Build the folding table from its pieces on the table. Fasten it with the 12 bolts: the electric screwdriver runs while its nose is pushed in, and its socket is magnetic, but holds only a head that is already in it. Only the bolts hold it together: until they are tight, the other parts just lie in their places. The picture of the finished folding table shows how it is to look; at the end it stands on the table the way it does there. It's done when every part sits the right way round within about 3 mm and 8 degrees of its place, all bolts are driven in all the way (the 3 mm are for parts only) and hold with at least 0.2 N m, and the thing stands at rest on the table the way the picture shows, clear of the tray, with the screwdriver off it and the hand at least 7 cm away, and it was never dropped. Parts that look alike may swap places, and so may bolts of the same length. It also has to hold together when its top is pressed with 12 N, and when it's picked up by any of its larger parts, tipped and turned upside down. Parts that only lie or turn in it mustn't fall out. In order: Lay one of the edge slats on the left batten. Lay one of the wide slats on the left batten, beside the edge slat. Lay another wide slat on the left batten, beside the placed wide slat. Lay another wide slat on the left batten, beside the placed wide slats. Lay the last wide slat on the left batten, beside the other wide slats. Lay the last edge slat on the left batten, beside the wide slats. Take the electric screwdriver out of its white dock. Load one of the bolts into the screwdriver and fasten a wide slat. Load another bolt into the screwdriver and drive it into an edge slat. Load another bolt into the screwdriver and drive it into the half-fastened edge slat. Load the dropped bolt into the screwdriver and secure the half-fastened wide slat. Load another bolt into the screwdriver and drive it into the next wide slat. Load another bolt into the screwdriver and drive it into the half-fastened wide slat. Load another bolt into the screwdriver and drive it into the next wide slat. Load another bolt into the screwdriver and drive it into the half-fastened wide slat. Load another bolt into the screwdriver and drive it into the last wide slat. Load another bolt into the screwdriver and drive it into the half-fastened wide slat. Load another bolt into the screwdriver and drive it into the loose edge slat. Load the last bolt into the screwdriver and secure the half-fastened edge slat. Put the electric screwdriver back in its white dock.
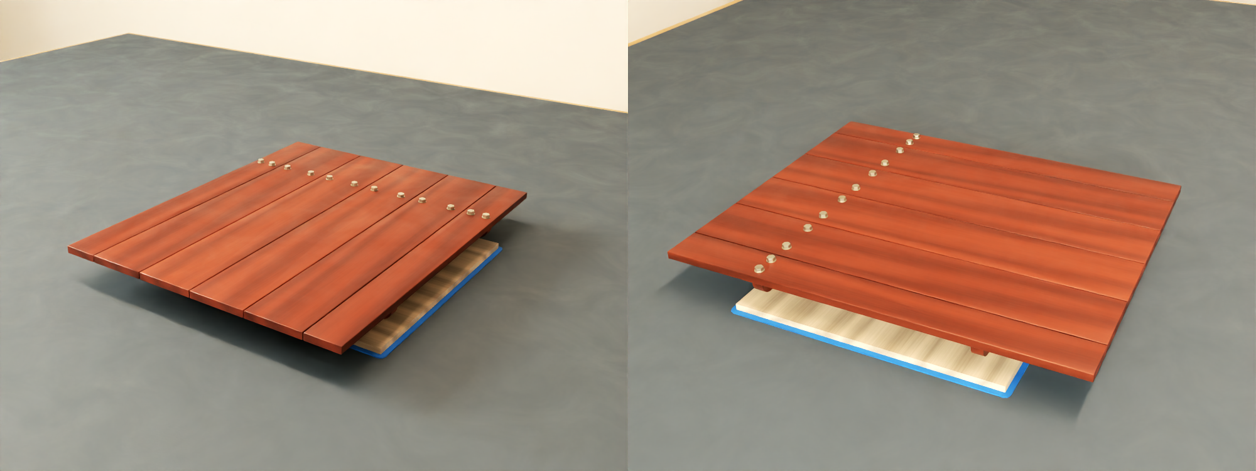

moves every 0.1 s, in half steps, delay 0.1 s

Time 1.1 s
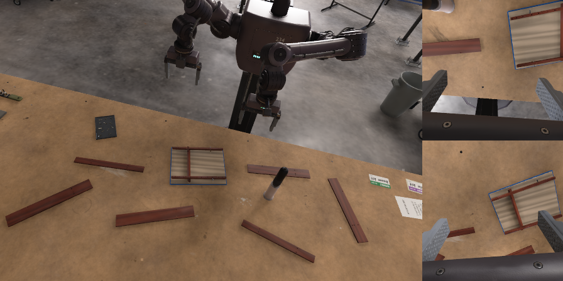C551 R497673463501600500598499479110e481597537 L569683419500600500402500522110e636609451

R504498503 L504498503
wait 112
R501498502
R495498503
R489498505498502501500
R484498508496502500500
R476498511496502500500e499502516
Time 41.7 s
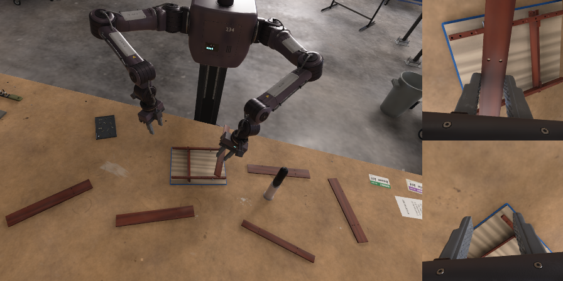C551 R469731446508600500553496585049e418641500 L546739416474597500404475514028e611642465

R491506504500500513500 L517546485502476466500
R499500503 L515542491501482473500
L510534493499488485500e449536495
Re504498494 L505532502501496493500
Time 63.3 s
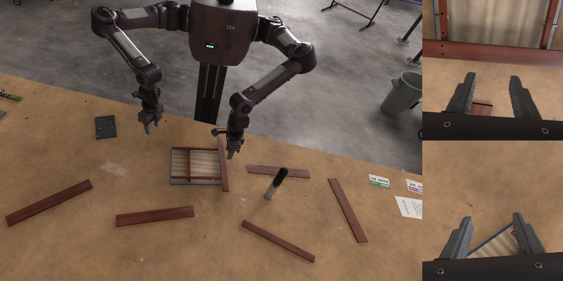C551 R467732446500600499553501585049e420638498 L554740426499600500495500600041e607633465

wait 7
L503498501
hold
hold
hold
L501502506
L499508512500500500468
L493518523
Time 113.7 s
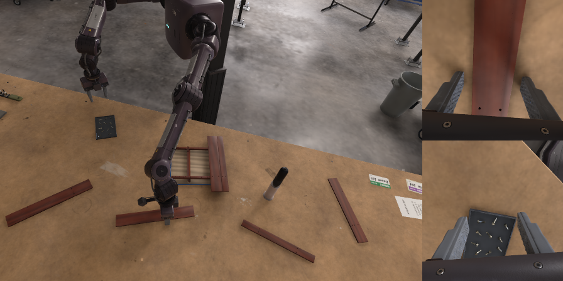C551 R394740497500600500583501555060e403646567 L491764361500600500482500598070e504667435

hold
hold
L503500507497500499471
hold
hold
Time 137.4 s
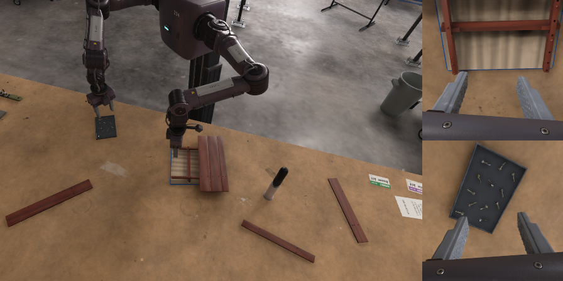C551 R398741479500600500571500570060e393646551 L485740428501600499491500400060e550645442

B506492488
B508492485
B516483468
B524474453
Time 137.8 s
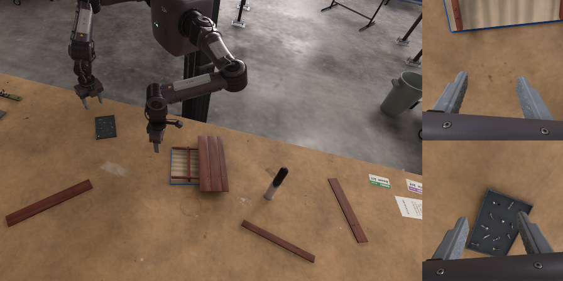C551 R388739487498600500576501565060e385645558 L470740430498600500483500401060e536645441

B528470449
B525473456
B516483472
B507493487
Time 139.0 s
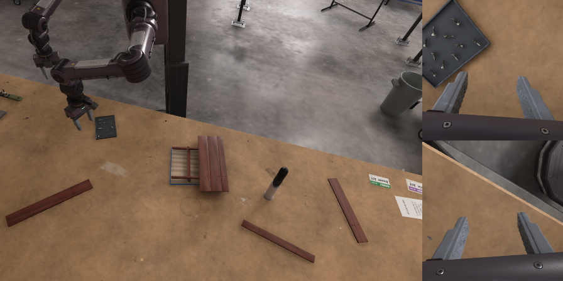C551 R330741533500600499592500538060e352645600 L391740454501600499454499411060e461645442

hold
hold
hold
hold
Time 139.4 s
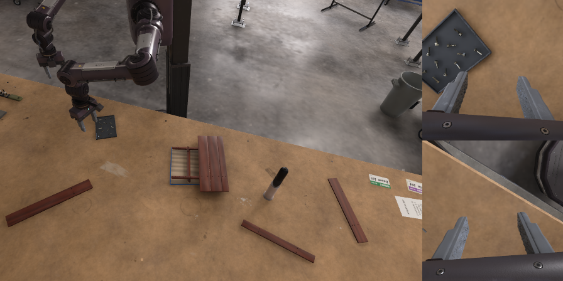C551 R333740531499600500592501539060e354646598 L394740452499600500455500411060e462645442

hold
hold
hold
hold
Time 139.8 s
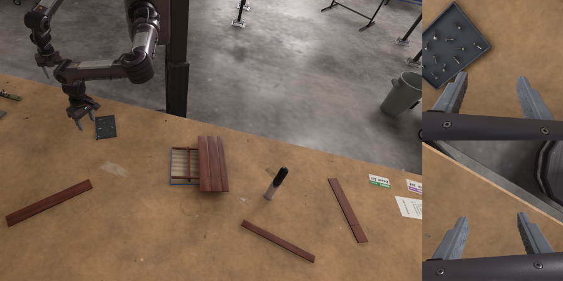C551 R332740532499600500592501539060e353646599 L393740453500600500455499411060e462645442

hold
hold
hold
hold
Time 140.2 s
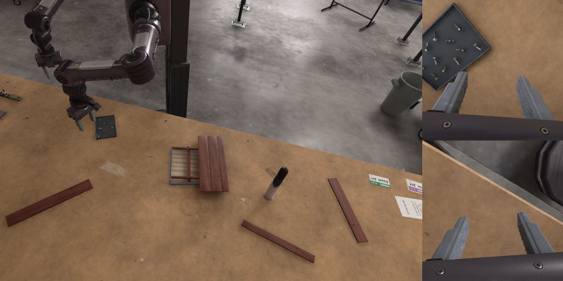C551 R332740532500600500592500539060e353646599 L393740453500600500455499411060e462645442

hold
hold
hold
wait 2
L501498502500500500518
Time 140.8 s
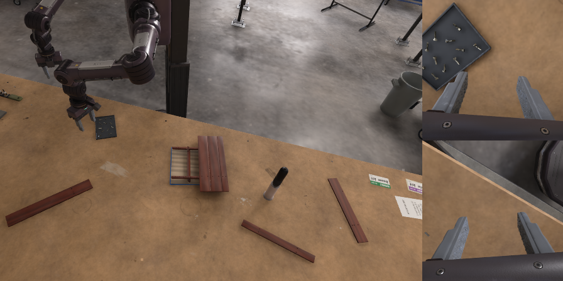C551 R332740532500600500592500539060e353646599 L393740453500600500455499411060e462645442

L501494493498496501500
L499490478497490504500
L494484454495482509500
L492478431493474512500
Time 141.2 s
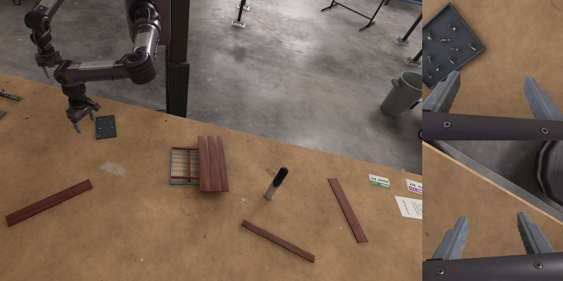C551 R332740532500600500592500539060e353646599 L392738447497600497462496408078e464645442

L491472414493466514500
L489468406492462517500
L488468404493462519500
L487468402494462520500
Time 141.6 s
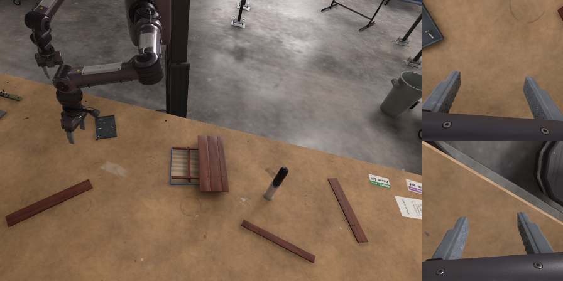C551 R332740532500600500592500539060e353646599 L389731423484598489494488401078e471645443

L487468407494464520500
L486468414496466520500
L487464411499464521500
L487462407499464522500
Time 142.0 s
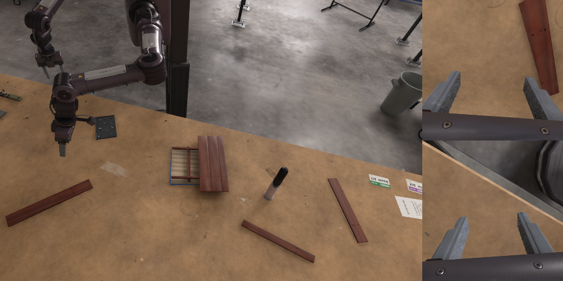C551 R332740532500600500592500539060e353646599 L386724402473595482523488403078e473645443

L486464405498464523500
L486466405500464524500
L489466410502466523500
L489466419501470522500
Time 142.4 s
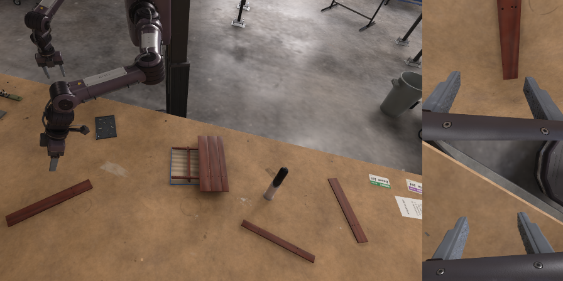C551 R332740532500600500592500539060e353646599 L383718383464590475547495412078e470645443

L492472440499478516500
L496482462498486510500
L497488484501492506500
L501494497
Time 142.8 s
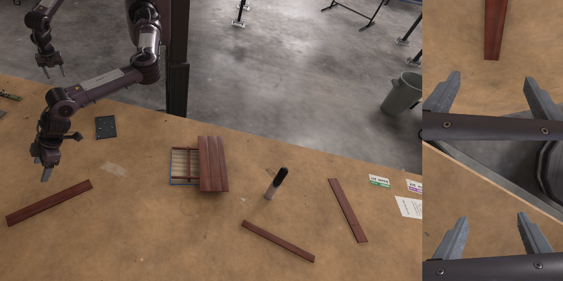C551 R332740532500600500592500539060e353646599 L382714373459587471558500418078e467644442

hold
hold
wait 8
L504502505499500498500
L508512507502500495500
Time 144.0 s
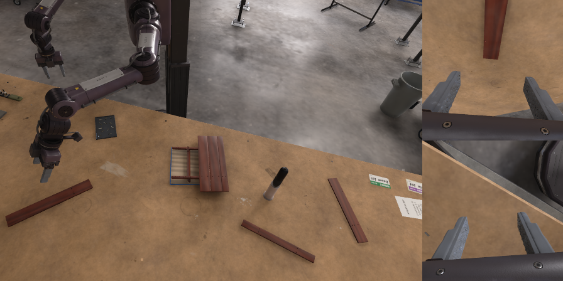C551 R332740532500600500592500539060e353646599 L382715373460587471558499419078e467645442

L515530513507500490492
L524554518510500484500
L533570522515502480500
L536578525516502477500
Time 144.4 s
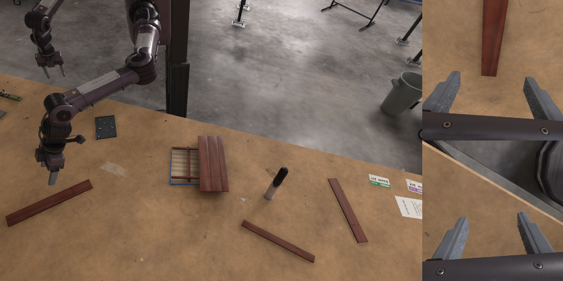C551 R332740532500600500592500539060e353646599 L388728377472594480557500418075e462646442

L539584531517500474500
L542590533519500474500
L541588531517500474500
L538582529516500477500
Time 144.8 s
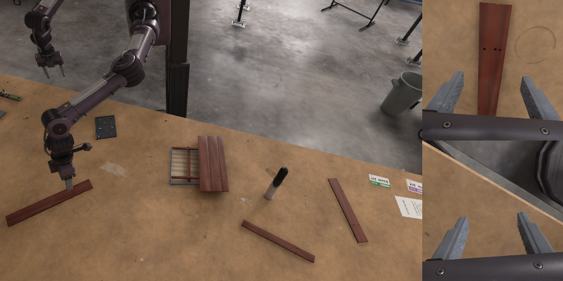C551 R332740532500600500592500539060e353646599 L396749383491599493557499418070e449651442

L531570523513500481500
L521556517507500488500
L513542514503500492500
L509528509
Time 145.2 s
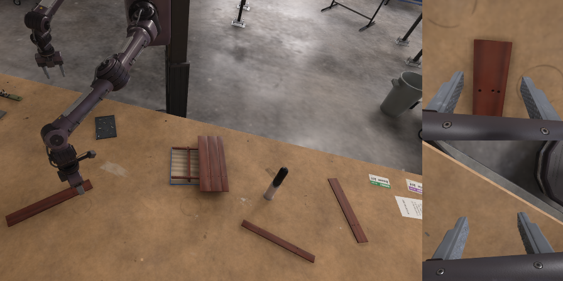C551 R332740532500600500592500539060e353646599 L400760385500600499557499418070e436660446

L504518509
L503512507500500500500
L503508505
L503504505
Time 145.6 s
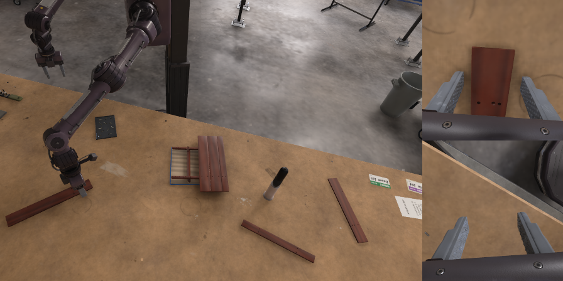C551 R332740532500600500592501539060e353646599 L400764385500600499557499418070e432663448

L503500507
L503500507
hold
hold
hold
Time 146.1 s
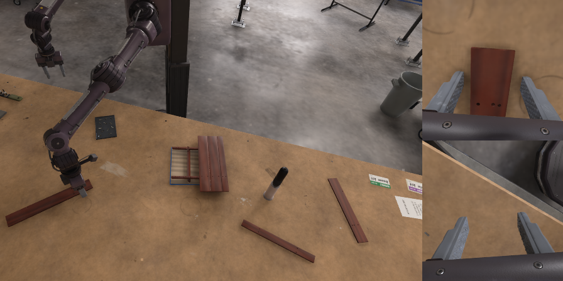C551 R332740532500600500592500539060e353646599 L400764385500600499557499418070e432663449

L503500507500500500471
hold
hold
hold
hold
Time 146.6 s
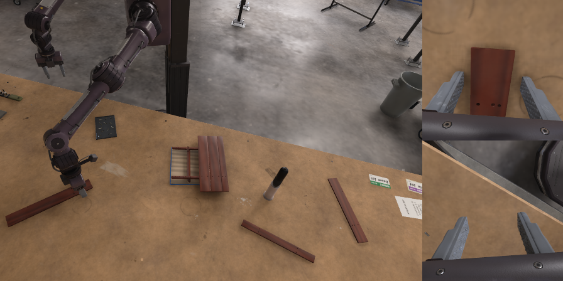C551 R332740532500600500592500539060e353646599 L400764385500600500557500418066e432664449

L504500505
hold
hold
L505500502497500499493
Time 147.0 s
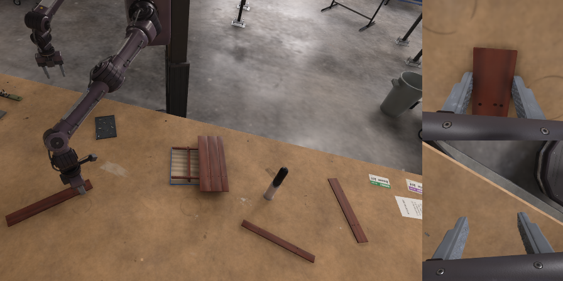C551 R332740532500600500592500539060e353646599 L399764386500600500557500418047e431664449

L506500504497500499504
hold
hold
hold
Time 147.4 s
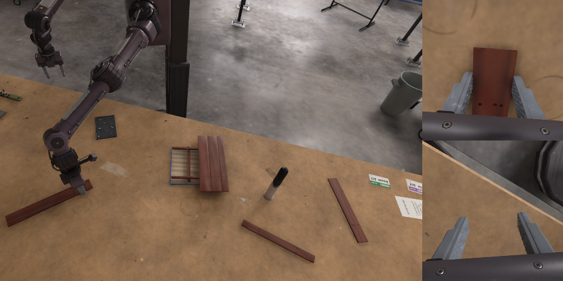C551 R332740532500600500592500539060e353646599 L399764386500600500557500418047e432664449

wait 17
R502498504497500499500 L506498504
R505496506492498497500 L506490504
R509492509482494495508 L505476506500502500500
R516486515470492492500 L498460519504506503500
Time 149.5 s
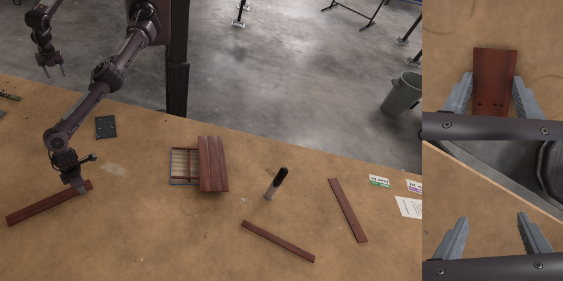C551 R333739532503599490591502542060e351646605 L400762386500600500556500417047e434661447

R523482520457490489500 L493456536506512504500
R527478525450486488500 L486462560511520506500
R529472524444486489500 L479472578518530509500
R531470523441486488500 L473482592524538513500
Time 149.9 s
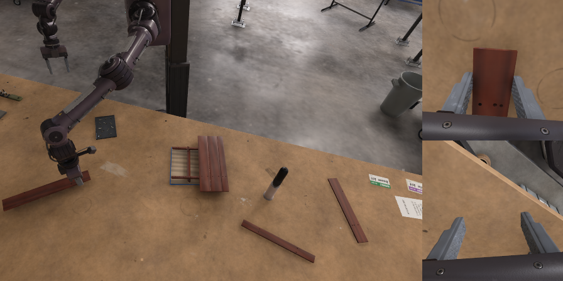C551 R338734537512590459588510547068e350651635 L396755397497600508542509410047e444654444

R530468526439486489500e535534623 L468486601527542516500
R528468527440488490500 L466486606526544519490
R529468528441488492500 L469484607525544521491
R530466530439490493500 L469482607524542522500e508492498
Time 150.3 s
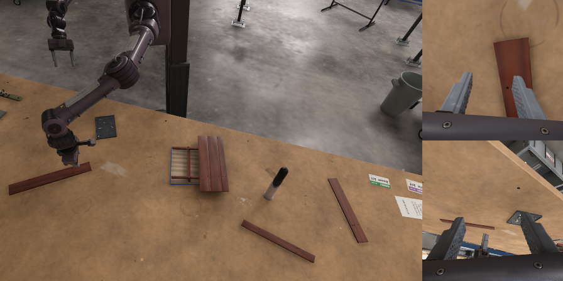C551 R345726543524558422584528547068e359658660 L388752422489594532503533406041e448652443

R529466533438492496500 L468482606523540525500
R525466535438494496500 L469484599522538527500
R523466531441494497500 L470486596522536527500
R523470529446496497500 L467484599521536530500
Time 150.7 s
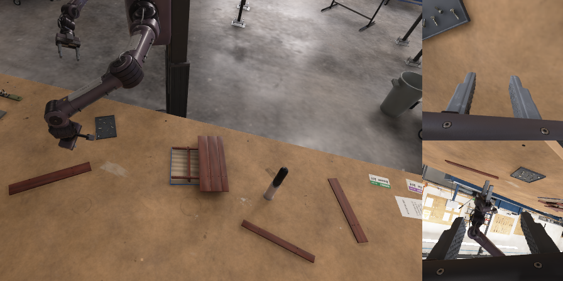C551 R350720549529524407583543536068e370665672 L381749442484586549473544414041e451652442

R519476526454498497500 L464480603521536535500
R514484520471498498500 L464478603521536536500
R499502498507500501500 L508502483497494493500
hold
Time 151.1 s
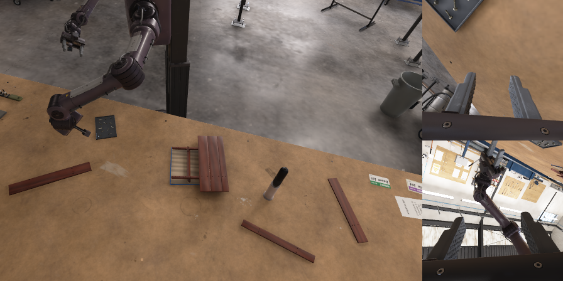C551 R352717553529508405583548529068e373668674 L377747455481579558454545424041e451653442

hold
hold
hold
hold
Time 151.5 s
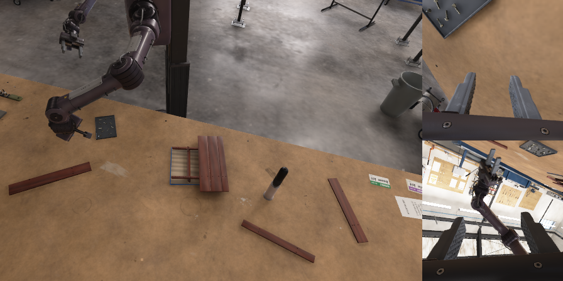C551 R351717552529510405583547531068e373668674 L378747451482581556459546421041e451653442

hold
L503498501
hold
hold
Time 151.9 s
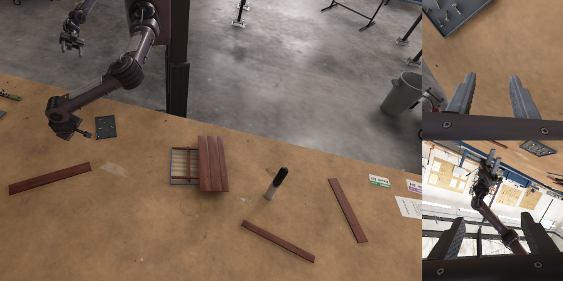C551 R351717552529510405583547531068e373668674 L378747451482581556459546421041e451653442

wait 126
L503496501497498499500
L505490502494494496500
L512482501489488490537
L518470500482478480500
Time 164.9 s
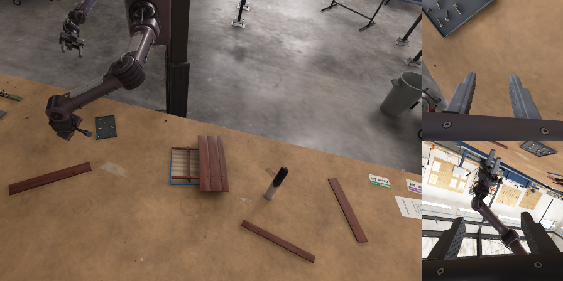C551 R351717552529510405583547531068e373668674 L379745451482584551465543417041e454651442

L522460501475470474500
L524454500470464474500
L527452496468462475500
L529452495467462476500
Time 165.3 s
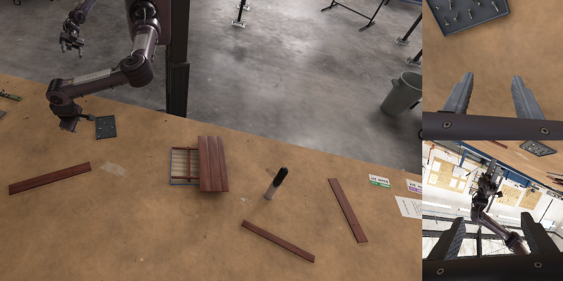C551 R351717552529510405583547531068e373668674 L383737450488594531492530405061e462647442

R501500502 L530452497467462478500
L528454498469462481500
L520462500474470486500
L512476503482480491500e484482499
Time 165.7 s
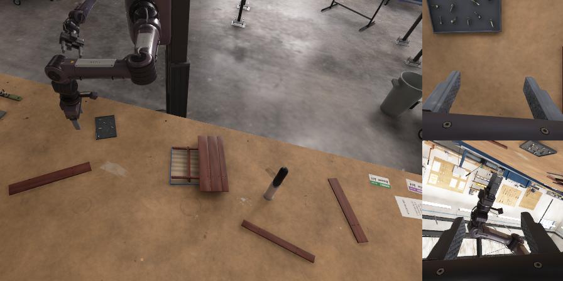C551 R351717552529510405583547531068e373668674 L389727449497600505523506403078e463646442

L508488503491490495500
L504494500497496499500
hold
L503498501500500500500
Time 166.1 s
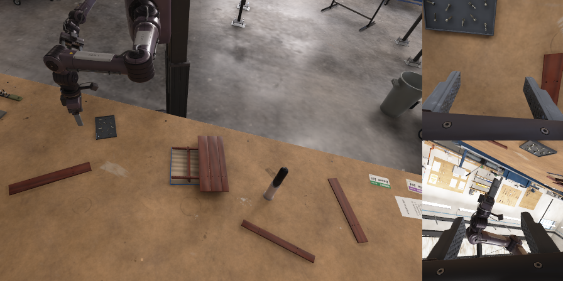C551 R351717552529510405583547531068e372667674 L390725449500600499530499405078e462644442

hold
hold
Le493492499 B503498500
B512493500
B525487500
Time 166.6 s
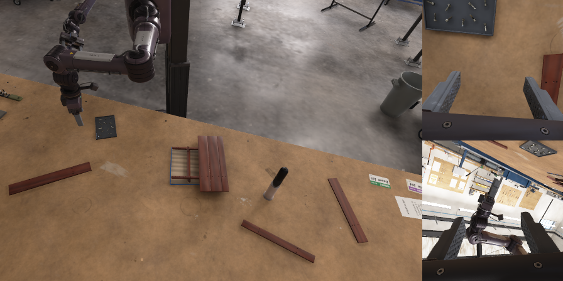C551 R350717552529510405582548531068e370666674 L389724449499600499530499405078e460642442

R493504503499500498500 B534482500
B538480499
B536481499
B529485500
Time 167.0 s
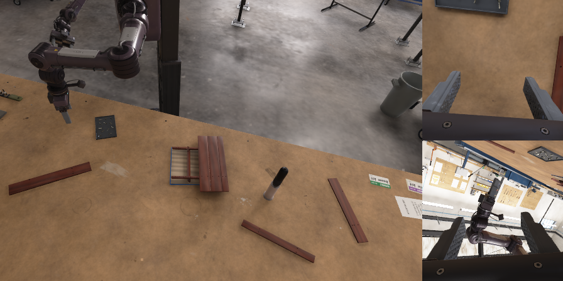C551 R330718556529509405583546530068e352667677 L369725453500600499530499405078e441643446

B518491500
hold
hold
hold
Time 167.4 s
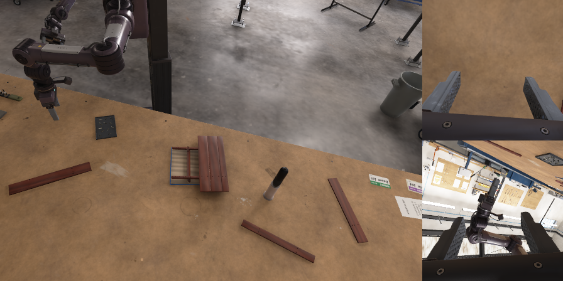C551 R327717557529510405583547530068e348666678 L366725454500600499530499405078e438642446

L498500501
hold
hold
hold
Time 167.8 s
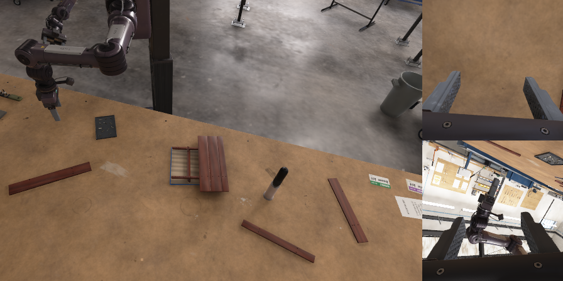C551 R326718556529510405583547530068e348666678 L365725454500600499530499405078e437643446

hold
hold
hold
hold
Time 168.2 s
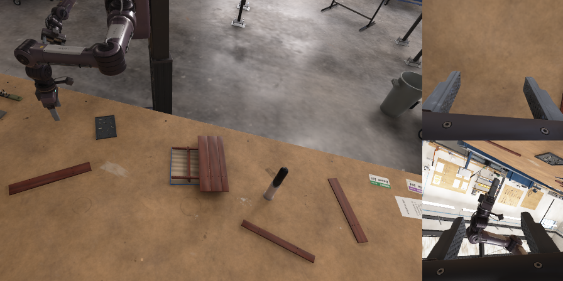C551 R327717556529510405583547530068e348666678 L365725454500600499530499405078e437643446

hold
hold
hold
hold
hold
